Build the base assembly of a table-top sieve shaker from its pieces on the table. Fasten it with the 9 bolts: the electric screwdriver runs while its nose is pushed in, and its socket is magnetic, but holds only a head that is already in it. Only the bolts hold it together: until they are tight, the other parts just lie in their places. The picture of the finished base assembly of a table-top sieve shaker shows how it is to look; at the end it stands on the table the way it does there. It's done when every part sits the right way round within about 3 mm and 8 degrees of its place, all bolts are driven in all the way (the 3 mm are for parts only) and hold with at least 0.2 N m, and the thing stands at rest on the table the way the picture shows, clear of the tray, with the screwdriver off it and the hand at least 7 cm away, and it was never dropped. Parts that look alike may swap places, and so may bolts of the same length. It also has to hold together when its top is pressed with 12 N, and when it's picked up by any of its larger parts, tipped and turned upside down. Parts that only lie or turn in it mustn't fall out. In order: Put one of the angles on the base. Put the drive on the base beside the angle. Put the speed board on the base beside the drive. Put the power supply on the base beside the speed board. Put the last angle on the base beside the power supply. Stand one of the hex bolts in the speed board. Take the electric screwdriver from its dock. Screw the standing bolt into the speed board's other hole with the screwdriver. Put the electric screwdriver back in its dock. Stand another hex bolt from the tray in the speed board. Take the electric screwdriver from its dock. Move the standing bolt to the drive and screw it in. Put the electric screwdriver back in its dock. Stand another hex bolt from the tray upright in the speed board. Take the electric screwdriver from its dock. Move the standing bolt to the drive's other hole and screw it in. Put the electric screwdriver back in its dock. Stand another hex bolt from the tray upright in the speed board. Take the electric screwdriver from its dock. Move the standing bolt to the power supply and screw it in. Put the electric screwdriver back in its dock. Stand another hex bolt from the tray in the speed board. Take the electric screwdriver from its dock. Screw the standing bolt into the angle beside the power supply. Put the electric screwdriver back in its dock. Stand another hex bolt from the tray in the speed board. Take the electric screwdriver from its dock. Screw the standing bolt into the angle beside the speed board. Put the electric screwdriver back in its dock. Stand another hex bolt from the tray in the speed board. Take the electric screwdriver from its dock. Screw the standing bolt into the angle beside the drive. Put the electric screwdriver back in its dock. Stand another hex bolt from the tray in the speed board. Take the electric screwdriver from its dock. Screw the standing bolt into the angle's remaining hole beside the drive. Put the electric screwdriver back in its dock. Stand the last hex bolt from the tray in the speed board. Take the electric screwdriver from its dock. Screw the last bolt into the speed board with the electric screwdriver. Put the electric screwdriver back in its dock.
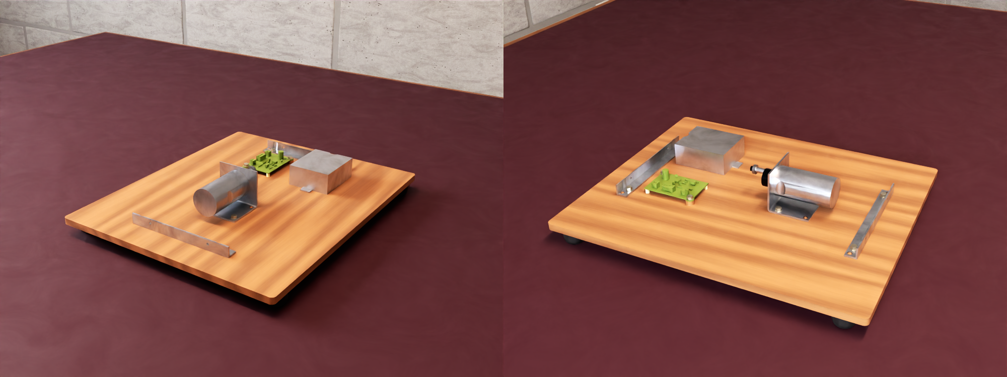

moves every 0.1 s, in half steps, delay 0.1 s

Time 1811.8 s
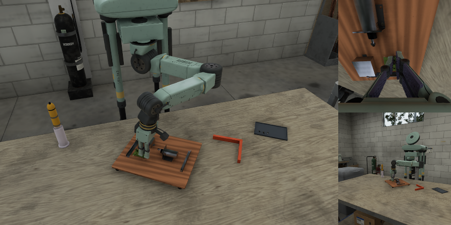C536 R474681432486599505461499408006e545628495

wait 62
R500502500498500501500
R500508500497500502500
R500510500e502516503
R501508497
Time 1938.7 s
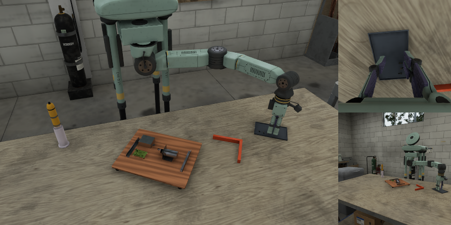C536 R622688477500600500458500409045e559628543

R500506500
R501504502
hold
R499502503
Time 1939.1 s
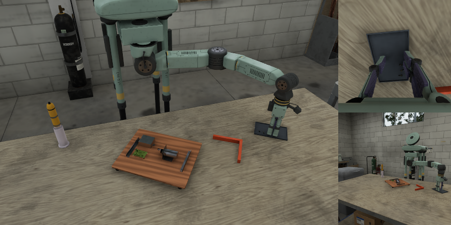C536 R622689477500600500458500409045e560628543

R499500503
R503500505
R503500505
R504500507
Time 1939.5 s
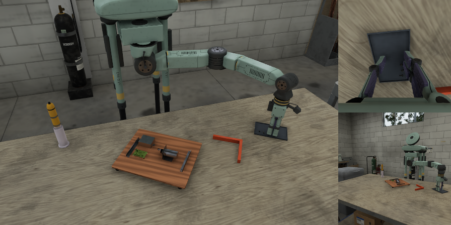C536 R622690478500600500458500409045e560628544

R501500506
R501500506
hold
hold
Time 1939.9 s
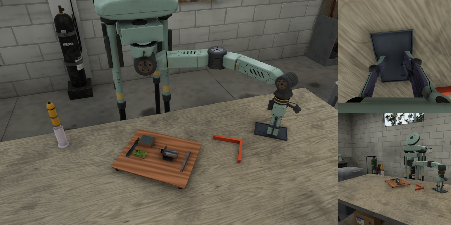C536 R622690480500600500458500409045e560628545

hold
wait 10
R500498500
R499494498500498500500
R498490497500490500500
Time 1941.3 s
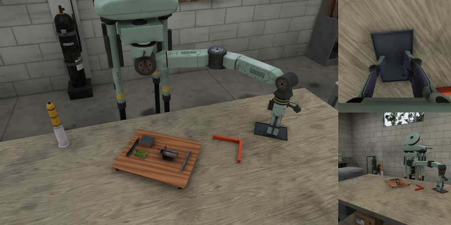C536 R622689479500600500459500409045e560628545

R495488496500480500500
R493486492500464500500
R491488489500450500467
R488492486500436500500
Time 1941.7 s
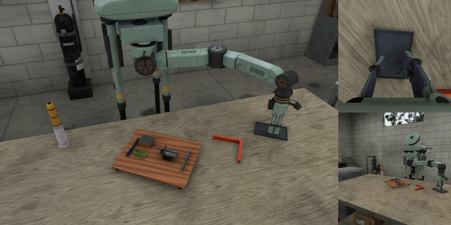C536 R621686478500600500483500401045e559627544

R485496486500424500500
R484498484500420500500
R482500485498420501500
R482500485498418501500e500504500
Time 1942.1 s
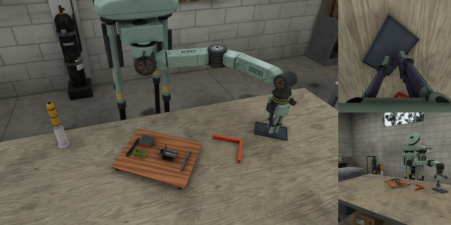C536 R617686474500600500541500409011e559626544

R482500485500420500500
R482498485500432500500
R485498490500444500500
R490500494501458502500
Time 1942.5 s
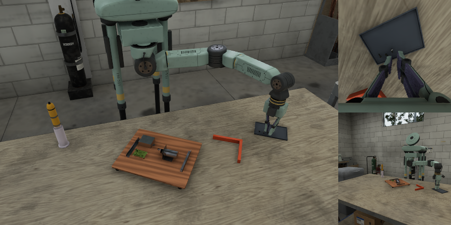C536 R614685472501600500581500441012e559625544

R495500496501474502500
R499500498500488500500
hold
hold
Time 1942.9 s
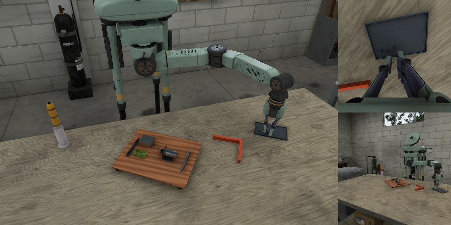C536 R613685471500600500588500452012e559625544

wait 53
R502502503
R505504509
R509508520
R513512527
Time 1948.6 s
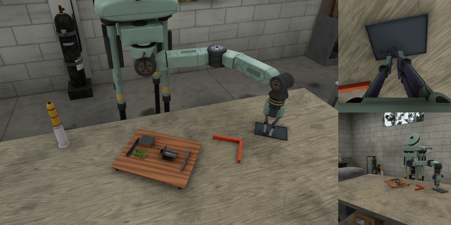C536 R614686472500600500587500452012e559626545

R513512527
R512508521
R508506514
R501510506
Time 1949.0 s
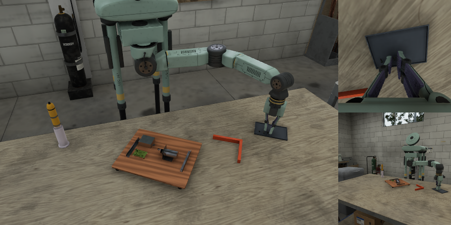C536 R617688478500600500587500452012e559627548

R499510503
R500508500
R500506500
R502506499
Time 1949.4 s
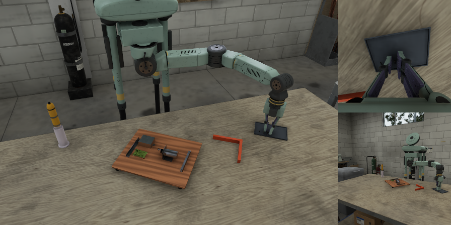C536 R617690478500600500587500452012e559628548

R502506499
hold
R500502500500500500495
hold
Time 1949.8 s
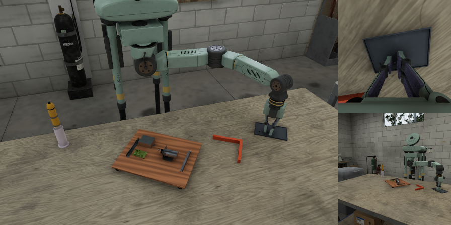C536 R617691478500600500587500452012e559628548

hold
hold
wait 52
R500498500
R499496498
